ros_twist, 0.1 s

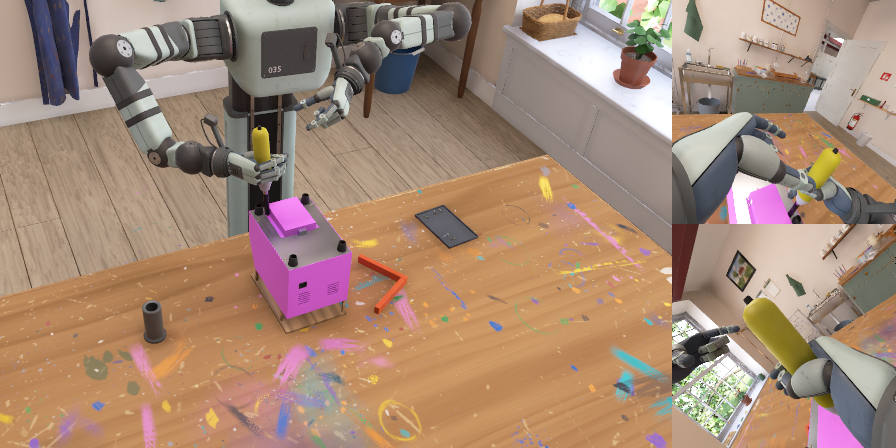R 527 -147 334, 2 99 12, 100 -2 0, 0, tips 12 46 97, 18 39 104, 4 34 101, -10 36 100. L 528 -104 427, -2 -91 -42, -100 2 0, 44, tips 13 0 106, 13 -77 105, 6 -37 62, -8 -34 55. Base. Camera 1753 -579 1218, -71 32 -63, 37 93 7

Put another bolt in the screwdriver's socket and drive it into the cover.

right_twist: {linear: {x: 0.000, y: 0.000, z: 0.000}, angular: {x: 0.00, y: 0.00, z: 0.00}}
right_gripper: {position: 0.000}
right_thumb: {thumb_x: 0.000, thumb_y: 0.000, thumb_z: 0.000}
right_index: {index_x: 0.000, index_y: 0.000, index_z: 0.000}
right_middle: {middle_x: 0.000, middle_y: 0.000, middle_z: 0.000}
right_ring: {ring_x: -0.003, ring_y: 0.010, ring_z: 0.002}
left_twist: {linear: {x: 0.000, y: -0.051, z: -0.030}, angular: {x: 0.00, y: 0.00, z: 0.00}}
left_gripper: {position: 0.040}
left_thumb: {thumb_x: 0.000, thumb_y: 0.000, thumb_z: 0.000}
left_index: {index_x: 0.001, index_y: 0.010, index_z: -0.001}
left_middle: {middle_x: 0.000, middle_y: 0.000, middle_z: 0.000}
left_ring: {ring_x: 0.000, ring_y: 0.000, ring_z: 0.000}
cmd_vel: {linear: {x: 0.000, y: 0.000}, angular: {z: 0.00}}
